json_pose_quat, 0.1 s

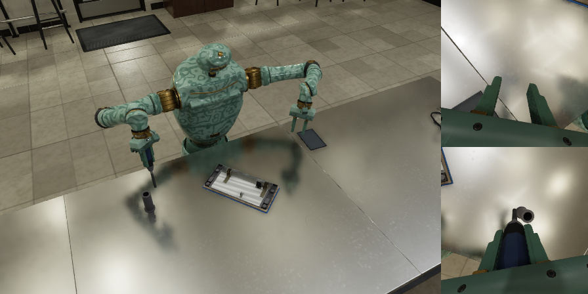R 503 -428 252, 23 -1 -97, 63 -76 16, 30. L 509 297 154, 20 -24 -95, -76 -65 1, 40. Base. Camera 1473 -523 1192, -67 28 -68, 41 91 -2
{"right": {"position": [0.503, -0.428, 0.252], "rotation": [0.045, 0.933, 0.340, 0.106], "gripper": 0.030}, "left": {"position": [0.509, 0.297, 0.154], "rotation": [0.068, 0.898, -0.411, 0.141], "gripper": 0.040}, "base": [0.000, 0.000, 0.000]}

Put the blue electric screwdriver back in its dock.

{"right": {"position": [0.501, -0.463, 0.257], "rotation": [0.049, 0.942, 0.311, 0.118], "gripper": 0.000}, "left": {"position": [0.509, 0.298, 0.153], "rotation": [0.066, 0.898, -0.411, 0.141]}}
